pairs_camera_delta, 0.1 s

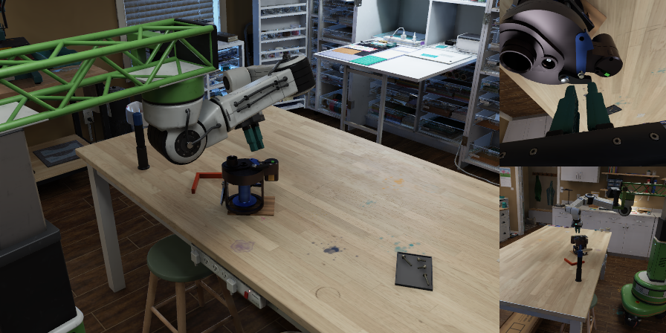R 23 -65 1662, 30 95 8, 77 -29 57, 16. Base. Camera 896, -2 -90 -44

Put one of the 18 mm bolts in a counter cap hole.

position x=+13 y=-2 z=-11 rotation rx=+1.5 ry=+3.8 rz=-0.9 | base forward=+0 left=+0 turn_left=+0.0
